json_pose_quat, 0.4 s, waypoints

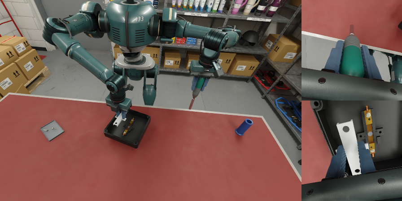R 468 10 114, -1 0 -100, 29 96 0, 22. L 410 360 291, 0 1 -100, 0 -100 -1, 30. Base. Camera 900 166 677, -70 -2 -71, -7 100 5
{"right": {"position": [0.468, 0.010, 0.114], "rotation": [0.005, -0.149, -0.989, 0.001], "gripper": 0.022}, "left": {"position": [0.410, 0.360, 0.291], "rotation": [0.003, -1.000, -0.001, 0.001], "gripper": 0.030}, "base": [0.000, 0.000, 0.000]}

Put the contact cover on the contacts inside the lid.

{"right": {"position": [0.467, 0.010, 0.106], "rotation": [0.004, -0.149, -0.989, 0.000], "gripper": 0.000}, "left": {"position": [0.410, 0.360, 0.292], "gripper": 0.000}}
